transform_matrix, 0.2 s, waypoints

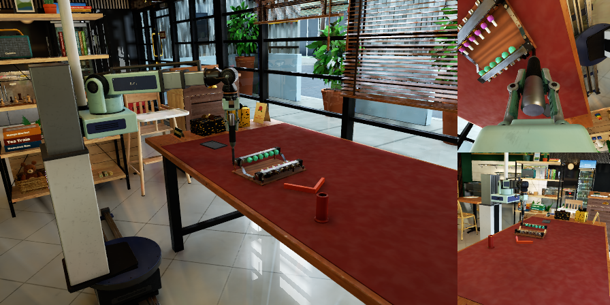R 497 -412 215, 0 -2 -100, -90 43 -1, 29. Base. Camera -263 -1731 593, 46 83 -31, 87 -50 -4
matrix: -0.434 -0.901 0.003 0.497 -0.901 0.434 -0.020 -0.412 0.016 -0.011 -1.000 0.215; gripper: 0.029
base: 0.000 0.000 0.000

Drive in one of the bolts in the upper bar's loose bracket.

matrix: -0.435 -0.900 0.001 0.497 -0.900 0.435 -0.014 -0.412 0.012 -0.007 -1.000 0.209; gripper: 0.000
